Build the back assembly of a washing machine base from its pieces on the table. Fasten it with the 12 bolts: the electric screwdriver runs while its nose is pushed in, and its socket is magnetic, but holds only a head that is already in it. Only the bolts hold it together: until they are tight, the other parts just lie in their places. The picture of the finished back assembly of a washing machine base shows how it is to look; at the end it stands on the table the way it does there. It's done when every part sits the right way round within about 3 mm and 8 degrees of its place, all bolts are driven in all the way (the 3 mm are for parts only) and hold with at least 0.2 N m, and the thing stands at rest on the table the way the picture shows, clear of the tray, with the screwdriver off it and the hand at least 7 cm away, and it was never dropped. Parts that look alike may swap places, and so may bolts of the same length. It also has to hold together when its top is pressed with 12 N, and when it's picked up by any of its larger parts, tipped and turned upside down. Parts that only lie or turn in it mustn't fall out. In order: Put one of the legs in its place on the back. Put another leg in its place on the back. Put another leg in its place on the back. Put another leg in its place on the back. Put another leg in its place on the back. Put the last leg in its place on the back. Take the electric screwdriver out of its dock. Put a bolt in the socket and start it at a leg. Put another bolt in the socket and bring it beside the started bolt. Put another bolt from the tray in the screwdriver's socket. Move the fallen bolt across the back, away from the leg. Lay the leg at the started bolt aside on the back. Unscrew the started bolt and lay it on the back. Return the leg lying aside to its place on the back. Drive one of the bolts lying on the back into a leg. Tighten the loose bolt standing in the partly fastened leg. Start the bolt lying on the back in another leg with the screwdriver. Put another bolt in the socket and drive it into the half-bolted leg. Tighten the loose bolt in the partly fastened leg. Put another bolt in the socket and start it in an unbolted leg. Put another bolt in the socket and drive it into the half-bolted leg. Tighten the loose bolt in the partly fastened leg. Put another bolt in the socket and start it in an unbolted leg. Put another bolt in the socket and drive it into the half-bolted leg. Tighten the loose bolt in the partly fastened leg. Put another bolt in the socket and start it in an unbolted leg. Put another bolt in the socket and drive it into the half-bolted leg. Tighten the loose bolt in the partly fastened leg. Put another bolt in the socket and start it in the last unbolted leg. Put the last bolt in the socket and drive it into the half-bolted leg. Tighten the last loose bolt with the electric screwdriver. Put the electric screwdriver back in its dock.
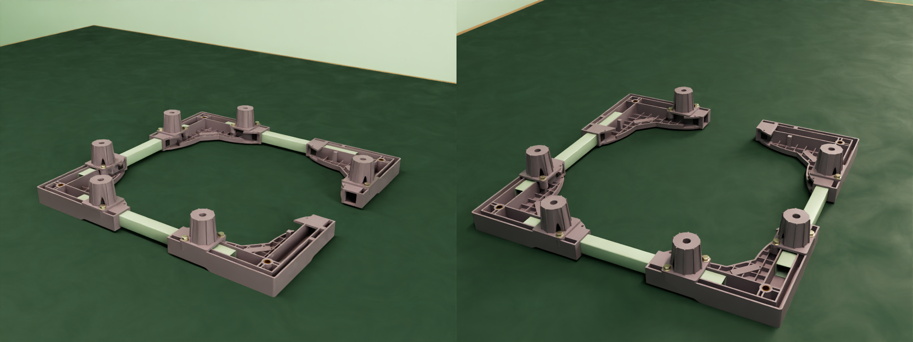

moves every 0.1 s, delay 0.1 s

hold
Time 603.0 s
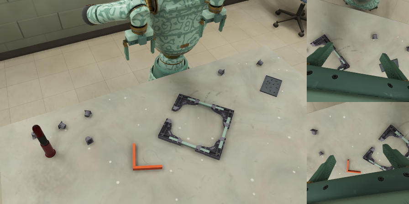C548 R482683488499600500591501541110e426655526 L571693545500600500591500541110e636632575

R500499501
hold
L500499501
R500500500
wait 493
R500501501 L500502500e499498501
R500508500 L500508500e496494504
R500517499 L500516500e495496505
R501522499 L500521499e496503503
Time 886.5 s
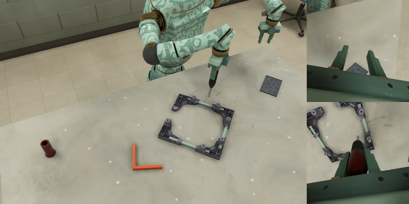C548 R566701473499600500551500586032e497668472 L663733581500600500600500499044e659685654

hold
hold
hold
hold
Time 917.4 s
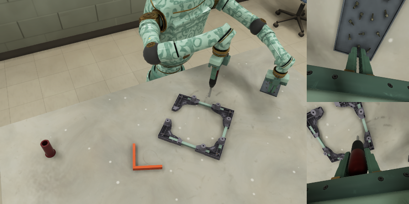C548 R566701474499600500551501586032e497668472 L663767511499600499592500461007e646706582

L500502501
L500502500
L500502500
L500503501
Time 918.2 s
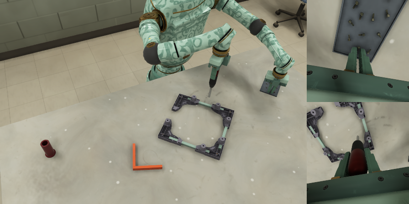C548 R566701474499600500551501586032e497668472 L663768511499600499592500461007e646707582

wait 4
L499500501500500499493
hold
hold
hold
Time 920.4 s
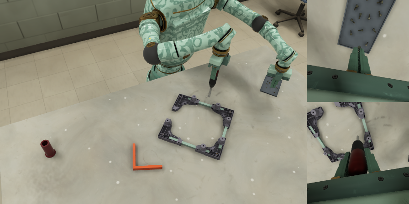C548 R566701474499600500551501586032e497668472 L663757511500600499592500461001e648702583

hold
hold
L499499500
hold
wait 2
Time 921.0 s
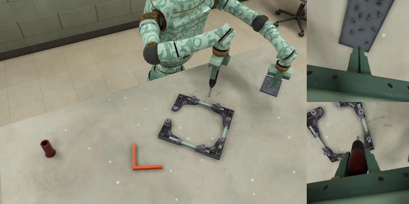C548 R566701474499600500551501586032e497668472 L663756511500600499592500461001e649701583

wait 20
R502498501501500499500 L498496501500498501500
R506497502502500498500 L496491500499494502500
R512496502504500496500 L492482499497487503500
R519495503507500494500 L486472498496480505500
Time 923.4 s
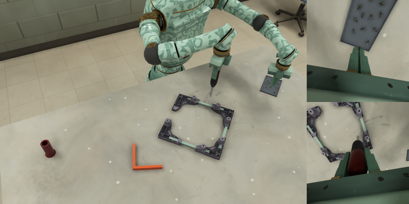C548 R568700474501600502551498586032e498668472 L662753510498600498594501467001e649700583

R525495503509500492500 L482463497495474508500
R530495502510500490500 L479456496495470510500
R532496503511500490500 L477453497496468511500
R532497504511500490500 L477452497496467512500
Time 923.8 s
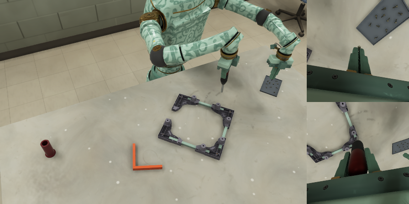C548 R580699475513598517549479584032e504671472 L655736509490599488599511507001e653694587

R530500505510500491500 L478452497497467514500
R525504507508500492500 L478452496498467515500
R518508507505500494500 L478453496499468515500
R512511507503500497500 L478454497499468516500
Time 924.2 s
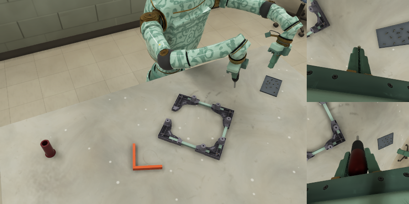C548 R592700477525592530546462580032e512677474 L645716507479595476580530552001e656684590

R507511506e505514501 L478467498500469517500
R503508504 L478484498501469519500
R501504502500500499500 L478503497502468521500
L477521498503467523500
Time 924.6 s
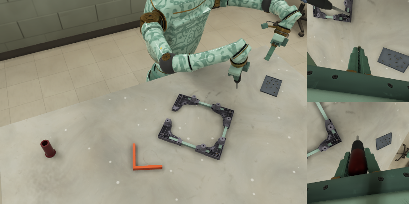C548 R595705479526591531545460580032e514682474 L636705506469588465537545581001e657677594

L476535499504467525500
L476540499505468526500
L476541498506469527500
L475540497507471528500
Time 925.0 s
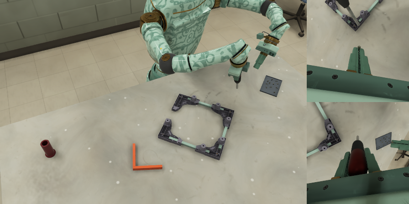C548 R595705479527591531545460580032e514683474 L625720506458578453476541588001e660687601

L475539496508473527500
L476538494508475526500
L477534491506480522500
L480527488505486517500
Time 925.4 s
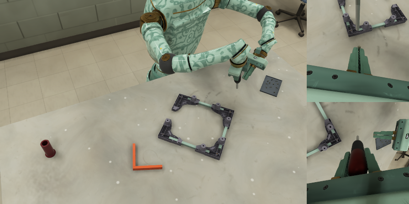C548 R595705479527591531545460580032e514683474 L614737503450566443433512573001e659699604

L483520486503492510500
L484515485501496504500
L488509487
L491505491
